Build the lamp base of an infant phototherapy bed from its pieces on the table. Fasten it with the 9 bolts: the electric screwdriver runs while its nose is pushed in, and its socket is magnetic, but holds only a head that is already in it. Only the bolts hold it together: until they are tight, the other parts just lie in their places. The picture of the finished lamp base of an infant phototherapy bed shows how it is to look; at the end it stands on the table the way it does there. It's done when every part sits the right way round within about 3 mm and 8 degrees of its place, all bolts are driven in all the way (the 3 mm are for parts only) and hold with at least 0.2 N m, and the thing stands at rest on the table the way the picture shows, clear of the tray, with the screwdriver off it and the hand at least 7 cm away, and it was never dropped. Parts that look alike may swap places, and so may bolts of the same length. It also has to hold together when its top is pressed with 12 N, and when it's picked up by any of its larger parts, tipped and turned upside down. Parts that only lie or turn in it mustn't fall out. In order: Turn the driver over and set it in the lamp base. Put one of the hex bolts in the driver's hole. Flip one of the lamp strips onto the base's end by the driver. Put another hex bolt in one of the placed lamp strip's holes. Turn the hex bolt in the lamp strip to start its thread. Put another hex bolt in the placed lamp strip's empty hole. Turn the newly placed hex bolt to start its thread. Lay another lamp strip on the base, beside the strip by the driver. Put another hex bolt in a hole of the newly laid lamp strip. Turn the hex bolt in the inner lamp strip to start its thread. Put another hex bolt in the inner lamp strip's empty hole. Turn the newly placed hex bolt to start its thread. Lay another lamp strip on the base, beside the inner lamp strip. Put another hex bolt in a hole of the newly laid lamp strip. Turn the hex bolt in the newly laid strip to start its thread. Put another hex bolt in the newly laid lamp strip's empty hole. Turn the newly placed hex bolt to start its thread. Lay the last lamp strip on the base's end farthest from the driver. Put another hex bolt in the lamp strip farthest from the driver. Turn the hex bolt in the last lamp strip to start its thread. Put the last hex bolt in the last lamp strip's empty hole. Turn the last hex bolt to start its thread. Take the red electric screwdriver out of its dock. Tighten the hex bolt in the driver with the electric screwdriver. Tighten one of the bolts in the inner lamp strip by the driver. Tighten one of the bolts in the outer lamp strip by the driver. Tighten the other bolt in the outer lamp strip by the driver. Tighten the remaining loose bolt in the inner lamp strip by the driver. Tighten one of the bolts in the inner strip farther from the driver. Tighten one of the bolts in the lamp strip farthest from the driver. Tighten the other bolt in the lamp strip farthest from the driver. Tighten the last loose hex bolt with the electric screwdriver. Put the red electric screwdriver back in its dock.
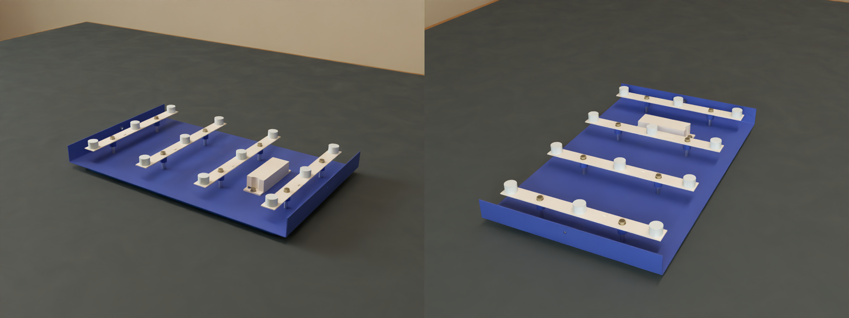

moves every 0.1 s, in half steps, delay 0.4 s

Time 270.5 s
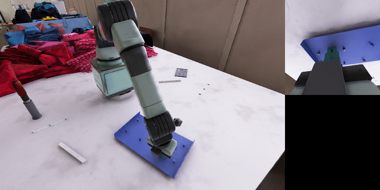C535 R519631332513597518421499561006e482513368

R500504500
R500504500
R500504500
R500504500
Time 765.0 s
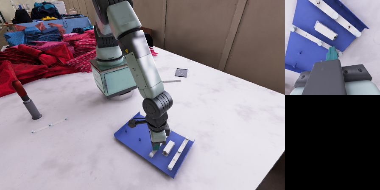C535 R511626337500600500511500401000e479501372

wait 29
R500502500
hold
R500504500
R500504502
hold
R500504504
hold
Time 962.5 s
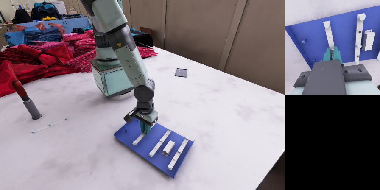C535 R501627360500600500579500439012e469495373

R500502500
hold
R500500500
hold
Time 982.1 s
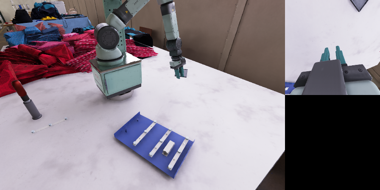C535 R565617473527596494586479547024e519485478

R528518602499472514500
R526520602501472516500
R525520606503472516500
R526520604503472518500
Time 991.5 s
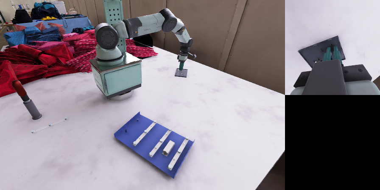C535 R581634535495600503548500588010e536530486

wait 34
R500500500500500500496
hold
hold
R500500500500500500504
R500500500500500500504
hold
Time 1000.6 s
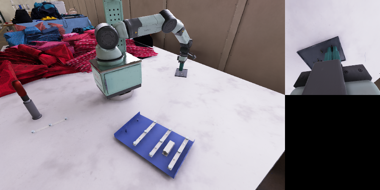C535 R581635535495600503548500588006e536531486

R487462455512532505500
R478468434518548507500
R471476420521560509500
R468480410523566513500
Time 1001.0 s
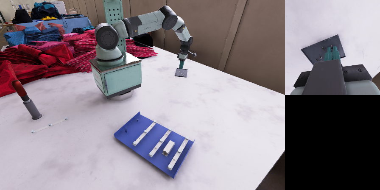C535 R581629534495600504550499586006e536526484

R466482408525568518500
R466484406527566520500
R464484402527566524500
R462486403526564528500e480488365
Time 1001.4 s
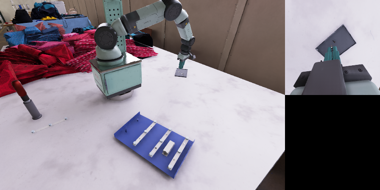C535 R576623520494598520578492562006e537512469

R462486405526564532500
R462486405526562534500
R462486405526558536500
R462486407526556540500
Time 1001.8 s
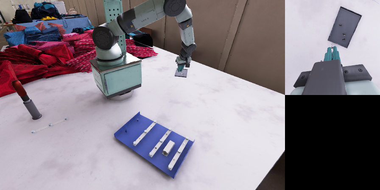C535 R569619500494592540598498518006e535504443

R462486407527554544500
R464488408527554548500
R464490408527550548500
R462492403527548552500
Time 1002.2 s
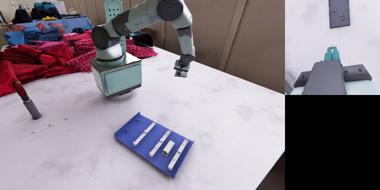C535 R561616480495581558595522477006e528505415

R458492405527544554500
R458494407527542556500
R458494407526540558500
R456496405524536560500
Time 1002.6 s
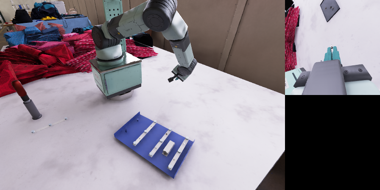C535 R554614461495567574567557453006e516510392

R454498403522532562500
R452500403518532563500
R450502403512530565500
R450502403506528565500
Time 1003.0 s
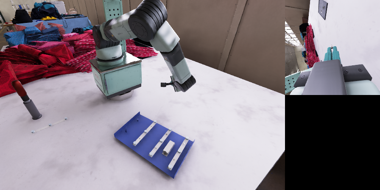C535 R545613442496550586523585452006e505515380

R452504407502526562500
R450504405500526564500
R450506405498526564500
R450508401498524566500
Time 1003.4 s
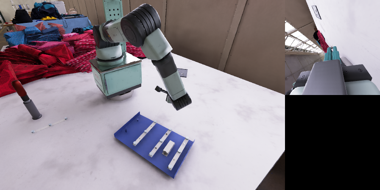C535 R534612419496538592467587463006e498518374

R448510399498524566500e501530492
R446512398498526566500
R448512403498526562500
R450516407498524560500
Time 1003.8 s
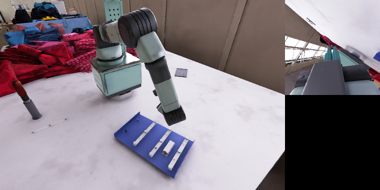C535 R524613399497537593426562472006e496521373

R457520421499520554500
R467526444499516540500
R478530463498510528500
R489528481499506514500
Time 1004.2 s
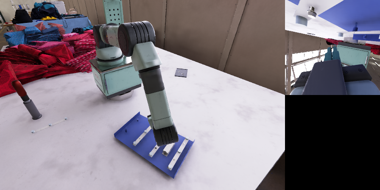C535 R513616379497537593403522488006e494530370

R498520494
R500512500500500500500
R500504500
hold
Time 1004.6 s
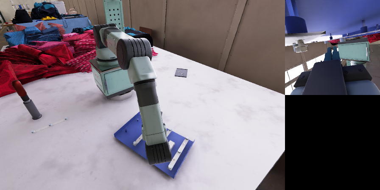C535 R508621370496537593400500496006e492540368

hold
hold
hold
hold
hold
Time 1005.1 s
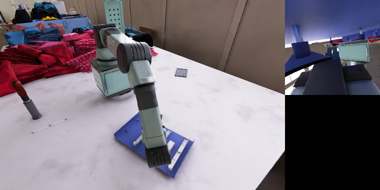C535 R508622370496537593400500496006e492541368

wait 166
R500500500500500500490
R500500502
R500502502
R500502502
hold
hold
hold
hold
hold
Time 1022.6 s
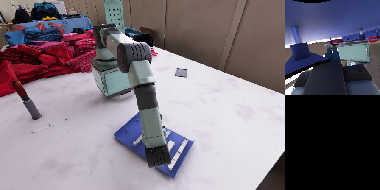C535 R508623370496537593400500496006e492541368

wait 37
R500500502
hold
hold
hold
hold
hold
hold
hold
hold
hold
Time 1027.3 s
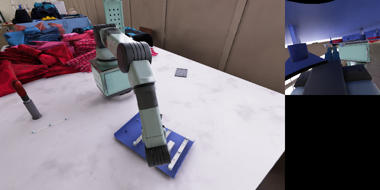C535 R508623370496537593400500496006e492541368

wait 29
R500502500
R500504500
R500506500
R500506500
hold
R500502500
R500502500
hold
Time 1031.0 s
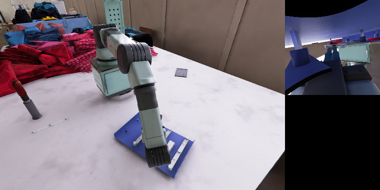C535 R508624370496537593400500496006e492542368

R500502500
R500502500
hold
hold
hold
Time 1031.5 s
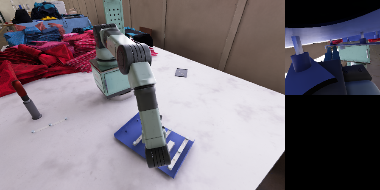C535 R508624370496537593400500496006e492542368

Re490498495
hold
R500500500
hold
hold
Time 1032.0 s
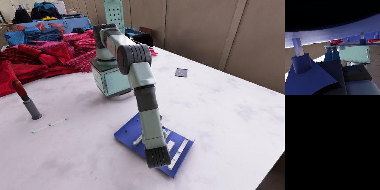C535 R508624370496537593400500496006e492543368

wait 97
R500502500
hold
R498504500
hold
R498504500
R498504502
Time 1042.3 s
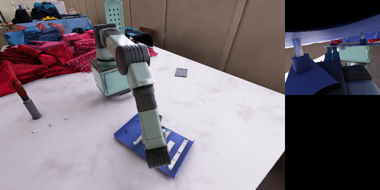C535 R508625370496537593400500496006e491543367

hold
R500502504
hold
R502504502
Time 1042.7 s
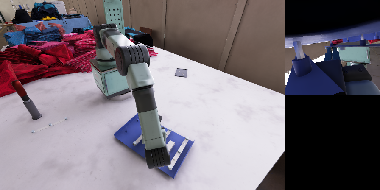C535 R508625370496537593400500496006e491543367

hold
hold
R502502500
hold
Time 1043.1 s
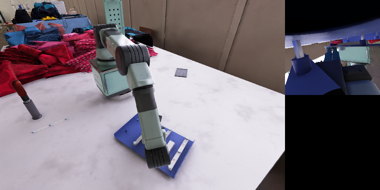C535 R508625370496537593400500496006e491543367

R500504498
hold
R500502500
hold
hold
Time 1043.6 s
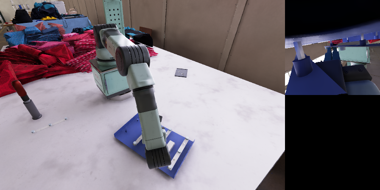C535 R508625370496537593400500496006e491543367

R500502500500500500514
R500502500500500500505
hold
hold
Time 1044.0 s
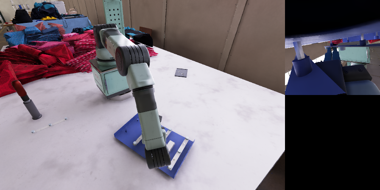C535 R508625370496537593400500496006e491543367

R500498500
R500494500
R500490500
R500486500
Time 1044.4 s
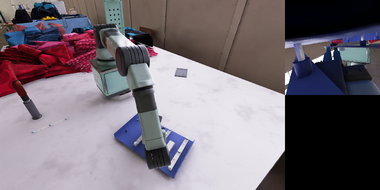C535 R508625370496537593400500496011e491543367

R500484500
hold
hold
hold
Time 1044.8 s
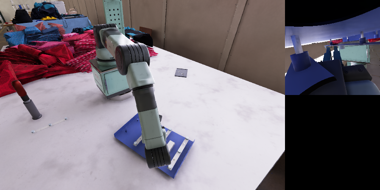C535 R508624370496537593400500496011e491542367

hold
Re473496488
Re473496488
Re473496488
